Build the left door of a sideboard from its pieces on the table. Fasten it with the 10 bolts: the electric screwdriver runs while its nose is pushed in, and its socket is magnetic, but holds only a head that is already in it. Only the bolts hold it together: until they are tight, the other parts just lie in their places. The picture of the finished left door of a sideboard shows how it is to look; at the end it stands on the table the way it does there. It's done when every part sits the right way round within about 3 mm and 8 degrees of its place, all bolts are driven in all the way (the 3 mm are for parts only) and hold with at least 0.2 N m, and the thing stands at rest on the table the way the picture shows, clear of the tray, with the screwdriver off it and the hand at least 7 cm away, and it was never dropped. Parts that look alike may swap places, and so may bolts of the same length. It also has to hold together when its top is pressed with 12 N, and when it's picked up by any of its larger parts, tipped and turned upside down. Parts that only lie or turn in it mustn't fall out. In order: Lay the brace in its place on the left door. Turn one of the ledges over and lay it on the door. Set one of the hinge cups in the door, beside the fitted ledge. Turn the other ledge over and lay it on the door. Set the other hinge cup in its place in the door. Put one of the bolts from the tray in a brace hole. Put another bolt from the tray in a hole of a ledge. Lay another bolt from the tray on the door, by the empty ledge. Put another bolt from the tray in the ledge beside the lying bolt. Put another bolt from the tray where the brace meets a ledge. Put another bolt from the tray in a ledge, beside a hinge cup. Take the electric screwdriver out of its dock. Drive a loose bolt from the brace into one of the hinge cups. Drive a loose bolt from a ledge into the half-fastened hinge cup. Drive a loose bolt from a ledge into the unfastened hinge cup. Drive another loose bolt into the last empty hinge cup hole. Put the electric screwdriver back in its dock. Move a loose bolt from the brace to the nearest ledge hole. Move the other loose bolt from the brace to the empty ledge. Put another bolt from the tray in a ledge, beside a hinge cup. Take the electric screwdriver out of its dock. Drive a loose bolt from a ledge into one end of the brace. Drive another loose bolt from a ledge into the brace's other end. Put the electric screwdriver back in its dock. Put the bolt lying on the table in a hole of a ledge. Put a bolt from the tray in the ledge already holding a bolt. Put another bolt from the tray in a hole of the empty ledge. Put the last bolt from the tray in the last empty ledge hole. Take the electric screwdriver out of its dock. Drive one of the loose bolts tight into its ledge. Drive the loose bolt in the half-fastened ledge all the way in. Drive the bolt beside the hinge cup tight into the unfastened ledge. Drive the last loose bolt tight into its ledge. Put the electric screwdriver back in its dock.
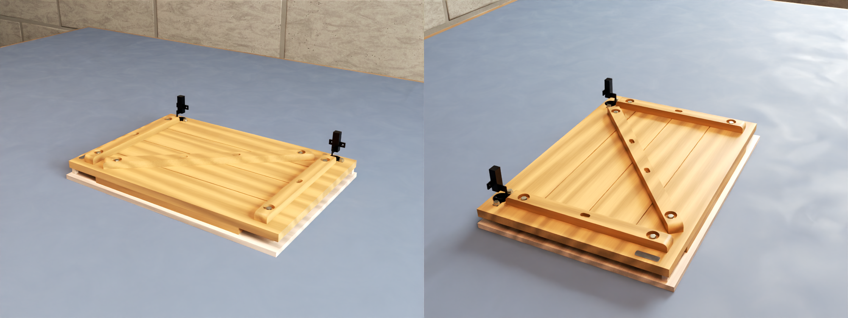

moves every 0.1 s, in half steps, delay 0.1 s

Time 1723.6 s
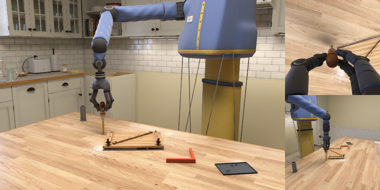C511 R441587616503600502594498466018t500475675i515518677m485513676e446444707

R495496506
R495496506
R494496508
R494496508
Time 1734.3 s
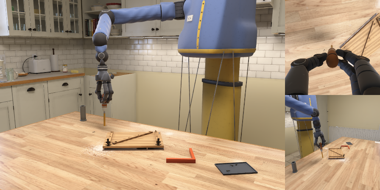C511 R444577632503599485564486424018t500475675i515518677m485513676e438445740

R573494521480560484500
R575498522481560482500e505550586
R573500521481560479500
R575500519479558478500
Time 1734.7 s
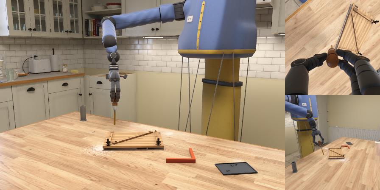C511 R458577635503596471526471408018t500475675i515518677m485513676e438455759

R573500521479556475500e520550583
R573504521480556474500
R575502519480556471500
R575504519480554468500m500493497
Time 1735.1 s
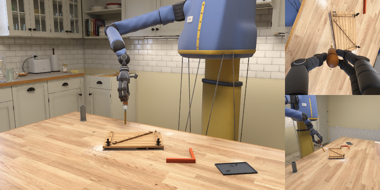C511 R473577639503590456479458412018t500475675i515518677m485513676e442466776

R573504521479552465500e534552582
R573506521479552465500
R575508519479550462500
R573510518479548462500e548556575
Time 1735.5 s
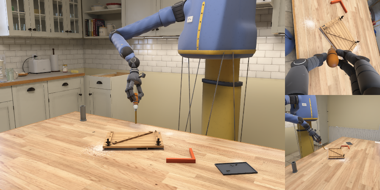C511 R491579644503580441431459441018t500475675i515518677m485512676e449478792

R570514518479546460500
R567516516479544460500
R560518515480542458500e552552563
R550516512480536461500
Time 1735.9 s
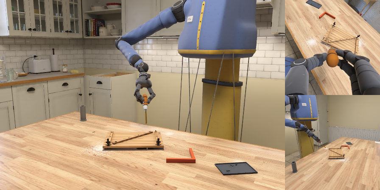C511 R504581647503571430408475471018t500475675i515518677m485512676e459491806

R541514510482528468500
R533510506488520477500
R531508500492510488500
R531508494
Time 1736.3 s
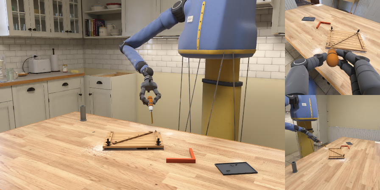C511 R514584649503562422400499495018t500475675i515518677m485512676e468499814

R523514493e503512493
R513520493
R505512497
hold
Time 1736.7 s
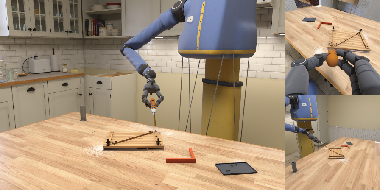C511 R517588647503561421400499496018t500475675i515518677m485512676e469503812

R503496500
hold
hold
hold
hold
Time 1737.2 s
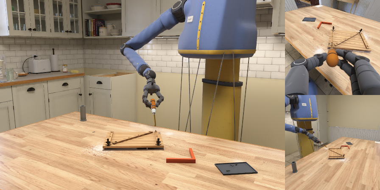C511 R517588647503561421400499495018t500475675i515518677m485512676e470504812

hold
hold
hold
hold
Ri500478490
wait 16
Rm500494498
hold
hold
hold
hold
hold
hold
hold
hold
hold
hold
R503498497499496504500
R501498493500490510500
R500500487498482519500
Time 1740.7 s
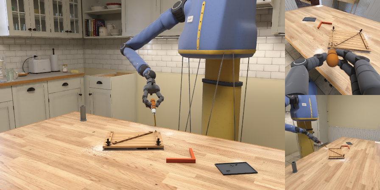C511 R517588647503561421400498494018t500475675i515518677m485512676e470504812

R501504480496474530500
R499508476494468536500
R498506477494468536500
R499504482495472532500e487492482
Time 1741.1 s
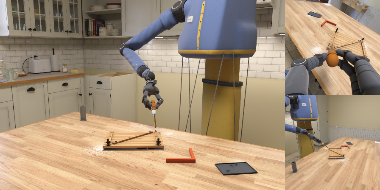C511 R517590644505560420404480479018t500475675i515518677m485512676e468504808

R500502487496478525500
R502500491496486515500
hold
hold
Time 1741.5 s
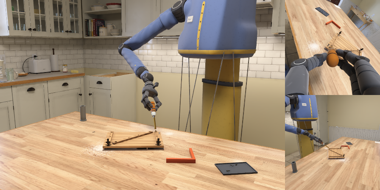C511 R516591640508558419417459462018t500475675i515518677m485512676e466504804

hold
hold
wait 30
R501500498
R501504496
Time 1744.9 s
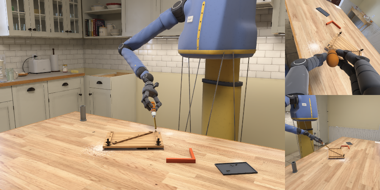C511 R516591640508558419417459462018t500475675i515518677m485512676e466504804

R502504494
R502502494
R503502497
R503502497
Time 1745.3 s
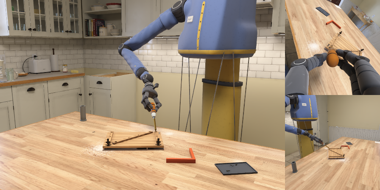C511 R516592639508558419417459462018t500475675i515518677m485512676e466505803

R503500497
R504500495
hold
R503498497
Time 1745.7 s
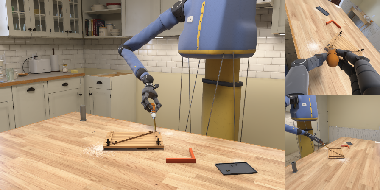C511 R516593638508558419417459462018t500475675i515518677m485512676e466505802

R503498497
R504500495
hold
R503496500
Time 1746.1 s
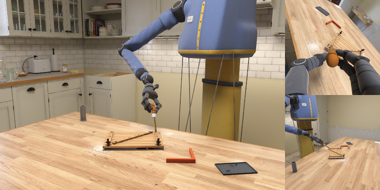C511 R516594638508558419417459462018t500475675i515518677m485512676e466506802

hold
hold
hold
hold
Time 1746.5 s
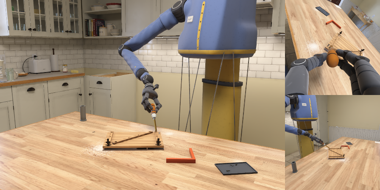C511 R516594638508558419417459462018t500475675i515518677m485512676e466506802

hold
hold
hold
hold
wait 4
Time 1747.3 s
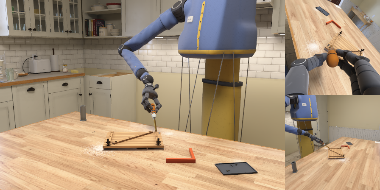C511 R516594638508558419417459462018t500475675i515518677m485512676e466506802

hold
hold
hold
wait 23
R503498503501502498500
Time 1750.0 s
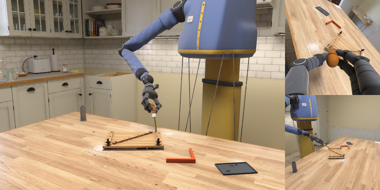C511 R516594638508558419417459462018t500475675i515518677m485512676e466506802

R505496504501504496500
R503496503502510488500
R503498500502516481500
R504500498501512486500
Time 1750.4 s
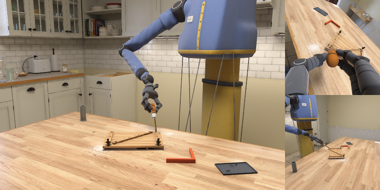C511 R516594638508558419413465466018t500475675i515518677m485512676e467506803

R503500497
R501500498501502498500
R503500497
R503496500
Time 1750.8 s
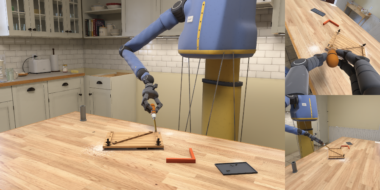C511 R516594638507559419410470470018t500475675i515518677m485512676e468507803

R503496500
hold
hold
hold
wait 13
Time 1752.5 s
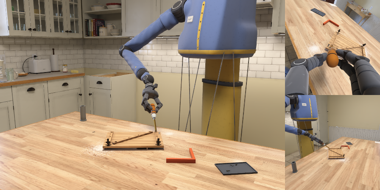C511 R517594638507559419410470470018t500475675i515518677m485512676e468507803

hold
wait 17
R500496500
R499494502
hold
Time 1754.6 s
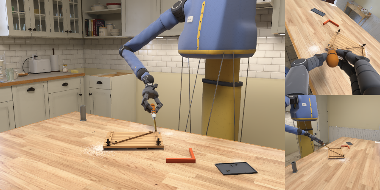C511 R516594638507559419410470470018t500475675i515518677m485512676e468507803

R503498500
R504500498
R504500495
hold
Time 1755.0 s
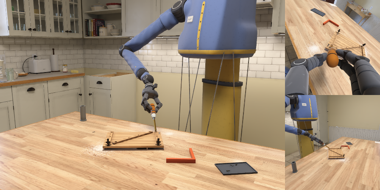C511 R516594638507559419410470470018t500475675i515518677m485512676e468507803

R503498500
hold
R503496500
hold
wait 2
